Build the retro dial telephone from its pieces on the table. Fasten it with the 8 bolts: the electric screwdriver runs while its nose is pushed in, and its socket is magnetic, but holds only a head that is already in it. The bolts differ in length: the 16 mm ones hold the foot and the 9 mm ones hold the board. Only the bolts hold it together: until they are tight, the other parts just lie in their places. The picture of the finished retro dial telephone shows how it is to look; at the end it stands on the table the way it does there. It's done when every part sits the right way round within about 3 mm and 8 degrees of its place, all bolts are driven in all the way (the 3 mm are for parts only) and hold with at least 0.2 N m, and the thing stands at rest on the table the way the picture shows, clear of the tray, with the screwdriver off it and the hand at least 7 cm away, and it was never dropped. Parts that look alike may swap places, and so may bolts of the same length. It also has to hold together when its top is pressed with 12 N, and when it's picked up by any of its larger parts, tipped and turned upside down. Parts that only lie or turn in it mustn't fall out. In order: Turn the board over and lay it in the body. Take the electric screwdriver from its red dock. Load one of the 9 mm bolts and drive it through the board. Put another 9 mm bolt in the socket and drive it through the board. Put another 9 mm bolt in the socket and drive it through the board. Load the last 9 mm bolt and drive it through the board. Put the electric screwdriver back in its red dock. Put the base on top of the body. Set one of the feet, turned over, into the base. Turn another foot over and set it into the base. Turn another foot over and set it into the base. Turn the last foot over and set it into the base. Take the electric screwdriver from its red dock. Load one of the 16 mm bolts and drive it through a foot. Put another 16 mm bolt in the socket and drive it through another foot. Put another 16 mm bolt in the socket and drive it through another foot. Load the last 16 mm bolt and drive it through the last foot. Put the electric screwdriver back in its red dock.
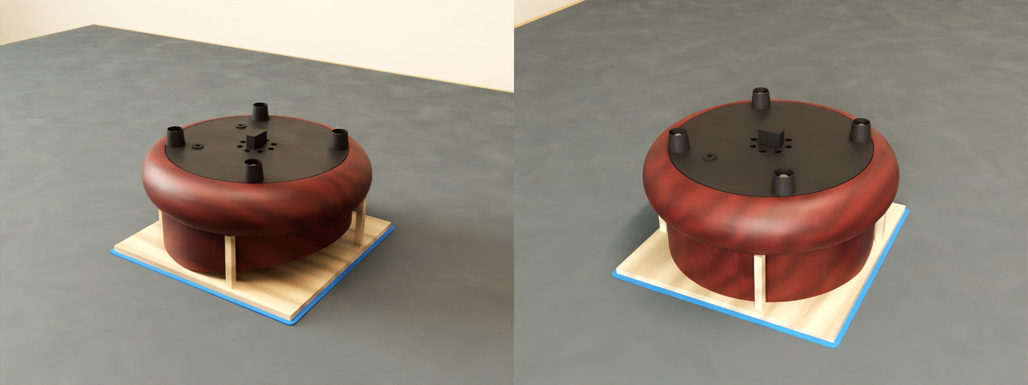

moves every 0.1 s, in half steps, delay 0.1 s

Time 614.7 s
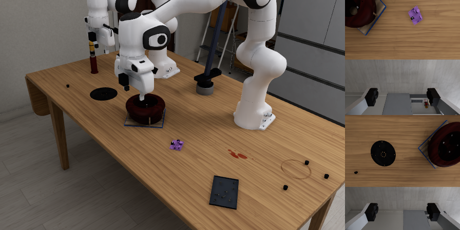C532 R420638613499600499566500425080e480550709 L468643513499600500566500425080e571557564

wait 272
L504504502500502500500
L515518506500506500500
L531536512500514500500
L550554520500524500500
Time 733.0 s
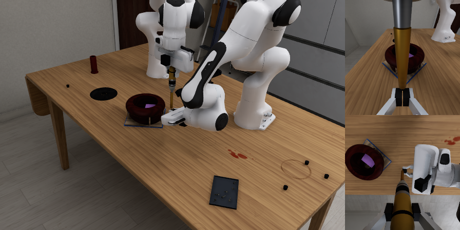C532 R505638547499600499566500425029e491567665 L504681547437529571575501566001e588562539

hold
R500510500
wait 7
R501506502
R501502502
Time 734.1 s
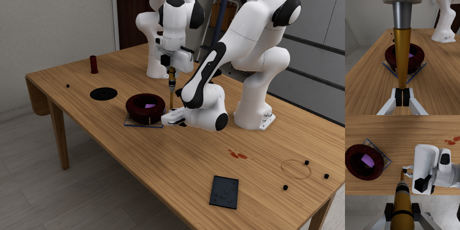C532 R505638547499600499566500425029e491567665 L504681547436529571575501566002e588562539

hold
hold
R500506500
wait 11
L500498500502500499516
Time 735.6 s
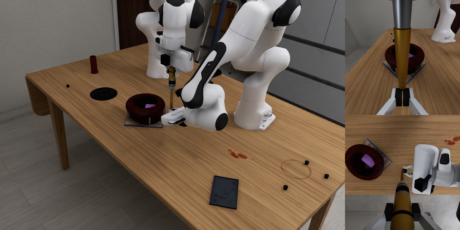C532 R505638547499600499566500425029e491567665 L504681547436529571575501566002e588562539

hold
hold
hold
hold
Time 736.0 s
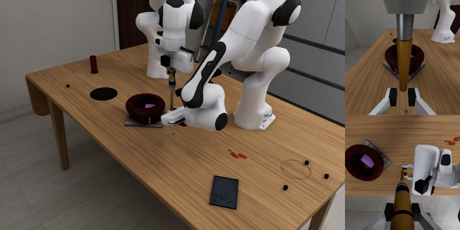C532 R505639547499600499566500425029e491567665 L504681547437529572575500566018e588562539

hold
hold
hold
hold
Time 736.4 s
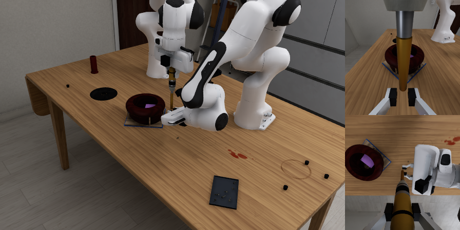C532 R505639547499600499566499425029e491567665 L504681547437529572575500566018e588562539

hold
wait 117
R500490500 L505498494500500500492
R500474500 L515494484
R495460504 L522490473
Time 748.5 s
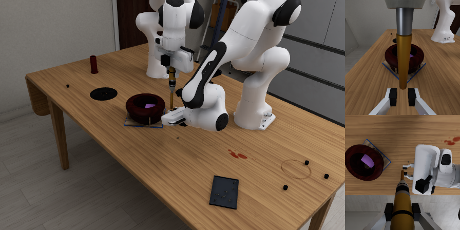C532 R505638547499600499566500425029e491567665 L505680546437529572575500566018e588562539

R490454510 L526488471
R476458525 L522494473490504503500
R458464547 L516502478472508506500
R441472564 L506512485454516509500
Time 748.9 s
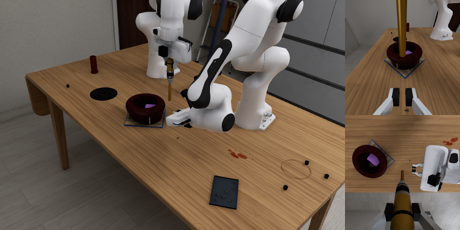C532 R501629551499600499566499425029e490564669 L510679540437532571576504565009e590560542

R432484573 L500520490437522510500
R430498577 L496526495429528508500
R430504580 L494526499426534508500
R431508579 L494526499428538504500
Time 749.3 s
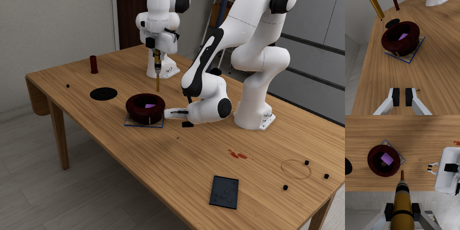C532 R487627567500600498566499425029e485556684 L510683538445557561584535542009e587556551

R430514577 L493526500430542503500
R432518576 L493526500432546499500
R435518576 L492524503435550494500
R443514568 L493524500438554491500
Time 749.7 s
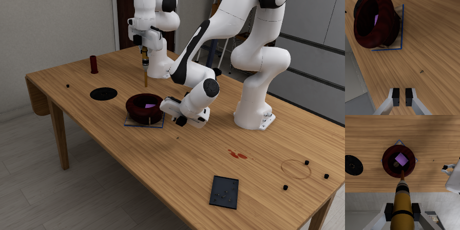C532 R473631583500600498566499425029e481551698 L509688538461582541588546492009e583554559

R452510553 L494524502442556489500
R468504534 L494524502448554487500
R486500515 L494520502454550485500
L496520501460546483500e471506512
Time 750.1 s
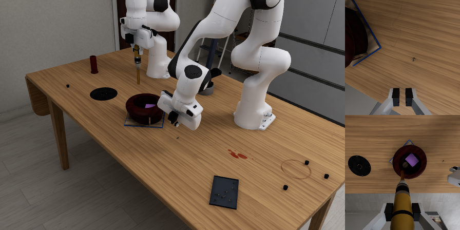C532 R464633593500600498566499425029e480550708 L507693538480596517578526443009e580555561

L496522501465544484500
L496526501471540484500
L500530500482524489500
L498530501
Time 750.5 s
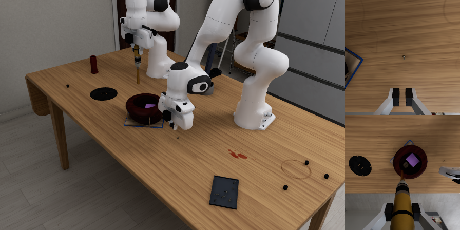C532 R465633593499600499566500425029e480550708 L506698538495600498558501419009e573557561

L500522500500502500500
hold
hold
hold
